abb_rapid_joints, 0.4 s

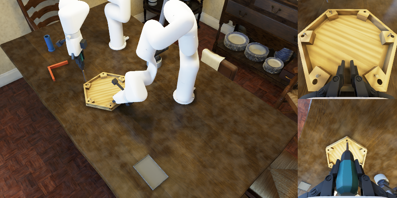R joints 15 -4 14 120 1 64 82, 451 -106 238, 0 0 -100, -80 -60 0, 33. L joints 44 10 -23 151 97 46 -152, 374 98 36, 6 -73 -68, -100 -8 0, 12. Camera 828 887 1084, -42 -48 -77, -75 66 0
T_ROB_R: MoveAbsJ [15.2,-3.9,14.4,119.6,0.9,64.4,82.5], vmax, fine, tool0;
T_ROB_R: g_MoveTo 33.5;
T_ROB_L: MoveAbsJ [43.7,9.9,-23.4,151.2,96.8,45.7,-152.4], vmax, fine, tool0;
T_ROB_L: g_MoveTo 12.4;

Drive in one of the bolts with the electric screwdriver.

T_ROB_R: MoveAbsJ [15.5,-2.9,14.8,120.5,0.9,62.0,83.3], vmax, fine, tool0;
T_ROB_R: g_MoveTo 20.2;
T_ROB_L: MoveAbsJ [43.8,11.1,-23.2,151.0,97.9,45.7,-153.3], vmax, fine, tool0;
T_ROB_L: g_MoveTo 12.3;
